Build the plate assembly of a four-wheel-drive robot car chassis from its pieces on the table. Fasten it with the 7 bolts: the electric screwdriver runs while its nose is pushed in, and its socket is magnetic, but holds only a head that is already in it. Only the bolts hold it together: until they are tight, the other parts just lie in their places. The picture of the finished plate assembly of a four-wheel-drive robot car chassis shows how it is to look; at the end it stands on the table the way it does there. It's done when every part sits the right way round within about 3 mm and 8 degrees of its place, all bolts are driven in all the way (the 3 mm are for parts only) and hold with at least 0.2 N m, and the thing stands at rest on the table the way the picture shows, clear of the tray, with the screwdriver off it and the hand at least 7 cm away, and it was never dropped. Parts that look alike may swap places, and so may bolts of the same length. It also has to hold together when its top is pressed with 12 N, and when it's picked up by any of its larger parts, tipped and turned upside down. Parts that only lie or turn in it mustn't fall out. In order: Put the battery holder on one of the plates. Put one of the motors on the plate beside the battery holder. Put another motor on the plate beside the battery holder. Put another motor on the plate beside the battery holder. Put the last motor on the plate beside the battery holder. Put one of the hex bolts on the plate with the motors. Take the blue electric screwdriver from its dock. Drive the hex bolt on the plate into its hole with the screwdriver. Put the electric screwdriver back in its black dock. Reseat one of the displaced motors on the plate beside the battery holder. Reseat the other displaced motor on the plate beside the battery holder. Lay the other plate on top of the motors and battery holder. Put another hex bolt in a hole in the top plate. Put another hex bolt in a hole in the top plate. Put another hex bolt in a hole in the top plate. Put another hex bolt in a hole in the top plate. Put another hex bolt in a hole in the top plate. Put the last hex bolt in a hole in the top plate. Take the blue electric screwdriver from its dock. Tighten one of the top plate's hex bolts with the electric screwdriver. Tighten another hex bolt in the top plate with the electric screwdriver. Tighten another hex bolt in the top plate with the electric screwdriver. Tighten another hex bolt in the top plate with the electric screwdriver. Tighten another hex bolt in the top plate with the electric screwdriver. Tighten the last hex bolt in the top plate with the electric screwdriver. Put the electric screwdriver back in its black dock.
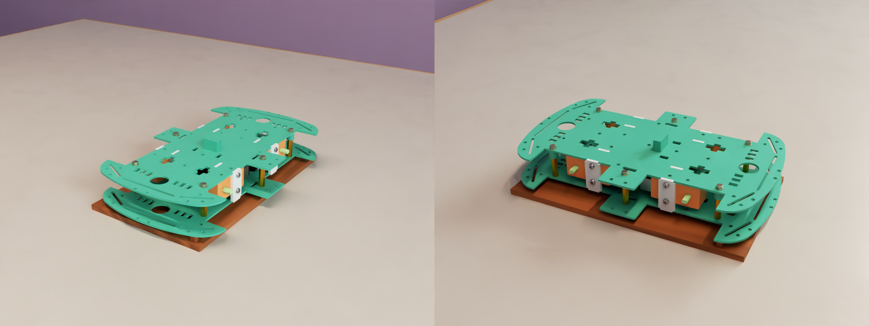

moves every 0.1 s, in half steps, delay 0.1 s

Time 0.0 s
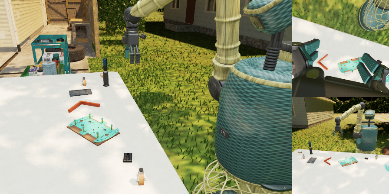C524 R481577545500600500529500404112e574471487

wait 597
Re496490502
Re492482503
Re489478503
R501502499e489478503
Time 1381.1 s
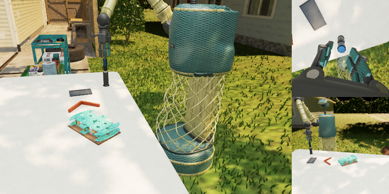C524 R426591641500600500534500594051e468447715

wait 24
R500500500
R500502500500496500500
R500512503500492500500
R499524504499490499500
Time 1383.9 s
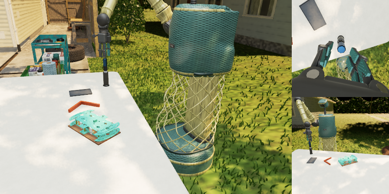C524 R426591642500600500532500595051e467448715

R497536503499490499500e480518490
R499546501500492500500
R500550500
R503548500500498500500
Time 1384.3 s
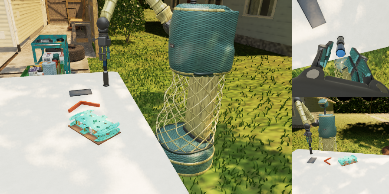C524 R426599642501600500526500597051e462452712

R501540501
R501528501
R501514499
R501506499
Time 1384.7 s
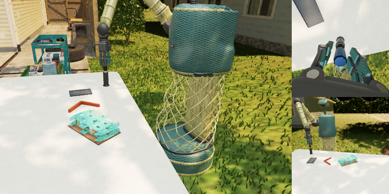C524 R426607643501600500526500597051e460455709

hold
R500500500
R499498499500500500460
R500498497500500500460
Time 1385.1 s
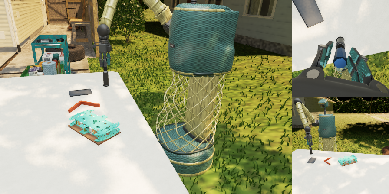C524 R426608642501600500526500597051e459455709

R501500499500500500460
R500500500500500500474
hold
hold
hold
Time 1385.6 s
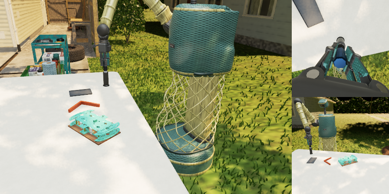C524 R426607642501600500526500597026e459455709

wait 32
R501496499
R501486499
R499472499
R499458499
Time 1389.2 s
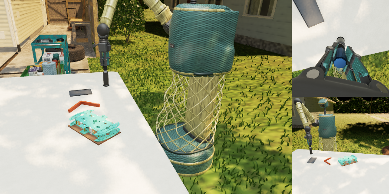C524 R426605642501600500526500597026e460454710

R500442500
R500430500
R500418500
R494418497e533472532
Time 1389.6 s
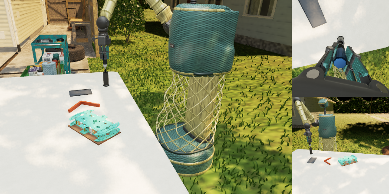C524 R425593642501600500526500597026e464450716

R483426489
R466444477
R449466467
R434484459
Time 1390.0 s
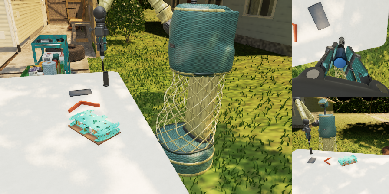C524 R420579639501600500526500597026e468447721

R426496457
R426498457
R433500458e461542475
R446498464e461542489
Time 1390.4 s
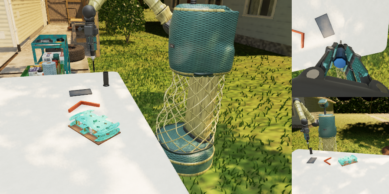C524 R405578630502600500526499597026e461453715

R465498476
R483498489
R497496494
hold
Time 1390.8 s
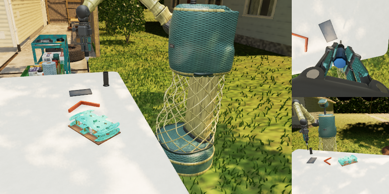C524 R398578626501600500526500597026e455460713

R501498499
hold
hold
R503496497 B500500503
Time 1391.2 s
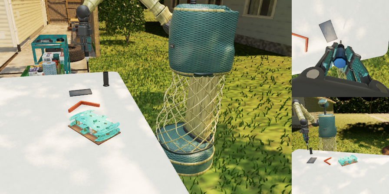C524 R398578626501600500526500597026e455460713

R505498486500498500500 B500500512
R510498463500494500500 B500500525
R517500440501492501500 B500500538
R526500427501490501500 B500500549
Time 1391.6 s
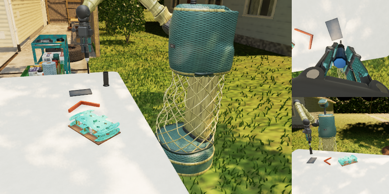C524 R404578606501600500515500599026e453461698

R532498429501490501500 B500500558
R531496442500490500500 B500500567
R532498450499492499500 B500500573
R526498459499494501500 B500500576
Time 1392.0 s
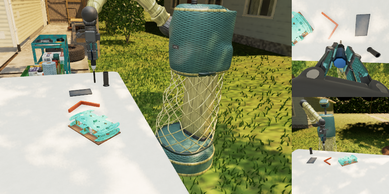C524 R430578559501600501489500599026e454463661

R521498474499496501500 B500500576
R514496488 B500500575
R501496501 B500500571
R489498512 B500500564
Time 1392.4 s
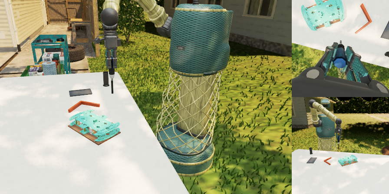C524 R459578526501600500468500595026e460463636

R474498522500504500500 B500500554
R463496531500508500500 B500500544
R452496538500508500500 B500500531
R442496542499510499500e473490538 B500500518
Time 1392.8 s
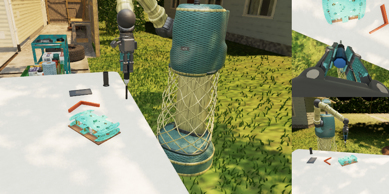C524 R477578512500600501457499590026e466462617

R436498547499512499500
R441498547500510500500
R456496536501508501500
R478496518
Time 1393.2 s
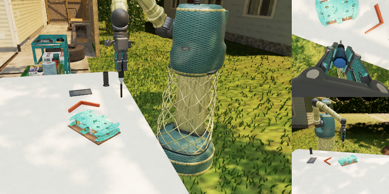C524 R467578520501600500463500593026e461460624

R490498508
R497498503500500500500
hold
hold
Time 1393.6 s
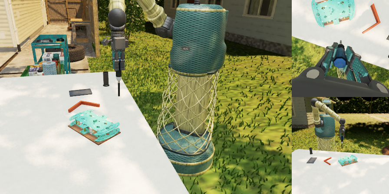C524 R465578521501600500464500593026e460460625

R501498499
hold
hold
hold
hold
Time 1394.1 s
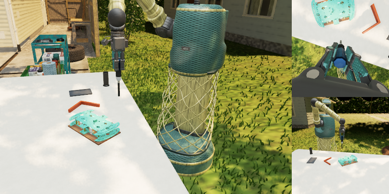C524 R465578521501600500464500593026e460460625

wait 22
R497496494
R491496486
R479494470
R467496456
